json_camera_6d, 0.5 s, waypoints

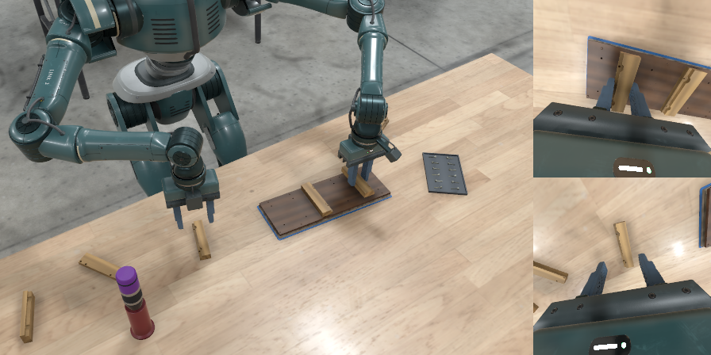R -156 92 1145, 0 72 69, 96 -19 20, 56. L 227 1 1297, -1 72 69, -90 30 -33, 27. Base. Camera 949, 1 -72 -70
{"right": {"position": [-0.156, 0.092, 1.145], "rotation": [-0.271, -0.668, 0.693, 0.963, -0.186, 0.197], "gripper": 0.056}, "left": {"position": [0.227, 0.001, 1.297], "rotation": [0.443, 0.621, -0.646, -0.896, 0.300, -0.327], "gripper": 0.027}, "base": [0.000, 0.000, 0.000]}

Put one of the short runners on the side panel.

{"right": {"position": [-0.152, 0.101, 1.164], "rotation": [-0.256, -0.676, 0.691, 0.967, -0.177, 0.186], "gripper": 0.056}, "left": {"position": [0.227, 0.003, 1.299], "rotation": [0.443, 0.620, -0.648, -0.897, 0.300, -0.326], "gripper": 0.000}, "base": [0.000, 0.000, 0.000]}
